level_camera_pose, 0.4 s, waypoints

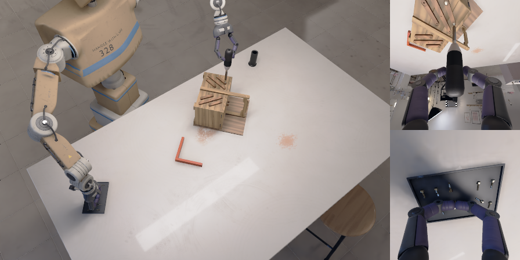R -428 1377 527, 1 100 5, 17 -5 98, 0, tips 0 -7 127, 0 7 129. L 154 1036 1075, 23 80 -56, 92 1 40, 28, tips 0 22 145, 0 -23 146. Base. Camera 2135, 0 84 55, 100 0 0
R393844382501600505517495598000t500500500i500500500 L539759519523580444592501540028t500500500i500500500 B500500500

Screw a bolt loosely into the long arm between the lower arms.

R393842382501600505517495598000t500504499i500493497 L539759518523580444592501540013t500472488i500541477
